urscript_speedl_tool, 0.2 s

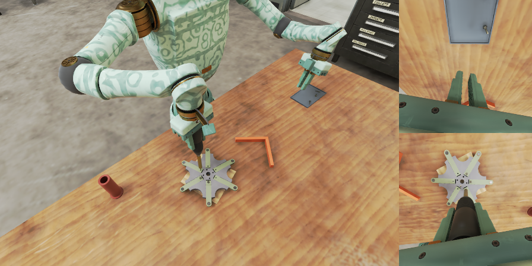R -45 498 360, 3 100 -2, -71 0 -70, 35. L 399 607 708, -29 93 -22, 43 -8 -90, 12. Base. Camera 712, -6 79 62, 100 7 0

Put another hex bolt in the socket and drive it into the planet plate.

speedl(in_tool([0.000, 0.000, 0.000, 0.00, 0.00, 0.00]), a=5) # right
rq_move(197) # right
speedl(in_tool([0.142, -0.016, -0.024, 0.12, 0.34, 1.21]), a=5) # left
rq_move(227) # left
set_base([0.000, 0.000, 0.00])
